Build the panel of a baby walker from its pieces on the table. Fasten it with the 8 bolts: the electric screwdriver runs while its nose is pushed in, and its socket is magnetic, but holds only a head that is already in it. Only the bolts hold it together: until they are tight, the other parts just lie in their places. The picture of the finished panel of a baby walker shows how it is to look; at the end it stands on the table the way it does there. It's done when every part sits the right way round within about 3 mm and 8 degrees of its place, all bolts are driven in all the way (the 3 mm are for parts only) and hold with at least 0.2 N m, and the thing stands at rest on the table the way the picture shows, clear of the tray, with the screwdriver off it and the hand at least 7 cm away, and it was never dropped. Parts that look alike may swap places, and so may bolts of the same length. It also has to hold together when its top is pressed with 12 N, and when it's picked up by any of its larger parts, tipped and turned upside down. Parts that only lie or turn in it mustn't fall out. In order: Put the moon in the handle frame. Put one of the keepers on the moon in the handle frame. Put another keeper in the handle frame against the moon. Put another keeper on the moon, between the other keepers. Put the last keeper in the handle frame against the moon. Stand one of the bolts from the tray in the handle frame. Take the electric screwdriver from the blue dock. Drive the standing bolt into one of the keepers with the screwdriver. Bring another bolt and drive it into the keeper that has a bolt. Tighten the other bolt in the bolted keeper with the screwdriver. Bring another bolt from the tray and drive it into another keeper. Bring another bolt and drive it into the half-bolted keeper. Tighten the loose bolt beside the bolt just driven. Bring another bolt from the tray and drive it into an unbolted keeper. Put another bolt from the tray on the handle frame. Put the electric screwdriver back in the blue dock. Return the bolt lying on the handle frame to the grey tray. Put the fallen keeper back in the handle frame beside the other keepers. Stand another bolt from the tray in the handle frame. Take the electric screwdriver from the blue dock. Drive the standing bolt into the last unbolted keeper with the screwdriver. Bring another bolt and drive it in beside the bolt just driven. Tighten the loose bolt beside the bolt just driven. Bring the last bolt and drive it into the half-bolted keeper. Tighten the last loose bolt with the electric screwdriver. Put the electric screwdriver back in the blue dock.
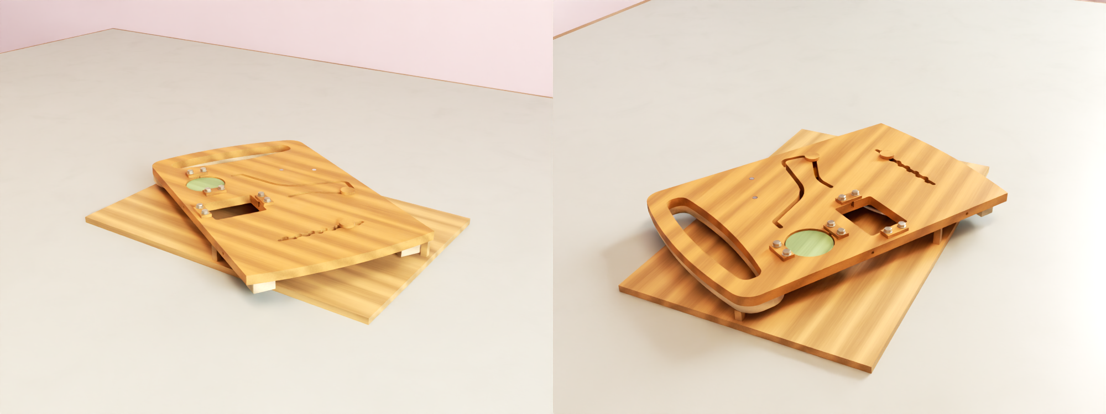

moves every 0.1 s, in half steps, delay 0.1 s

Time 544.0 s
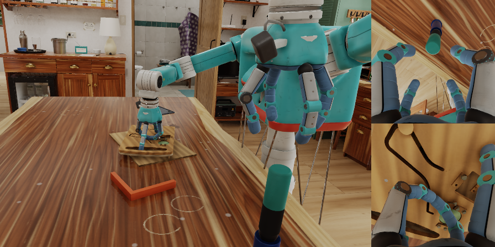C517 R467591495500600506598501478000t500496609i582500619m500504609r413500616e494534560 L529524345509600504401509486069t500542623i542500623m500459623r459500623e595478359

hold
hold
hold
hold
hold
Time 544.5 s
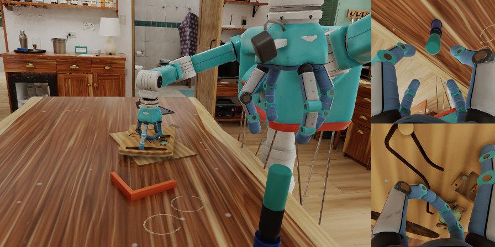C517 R467591495500600506598501478000t500496609i581500619m500504609r413500616e494534560 L529524345509600504401509486069t500542623i542500623m500459623r459500623e595478359

hold
hold
hold
hold
hold
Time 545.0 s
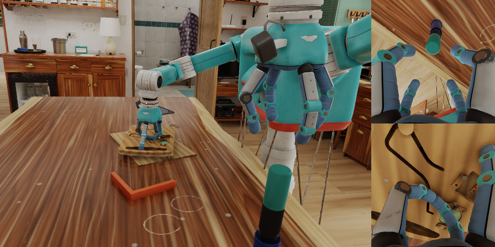C517 R467591495500600506598501478000t500496609i582500619m500504609r413500616e494534560 L529524345509600504401509486069t500542623i542500623m500459623r459500623e595478359

hold
hold
hold
hold
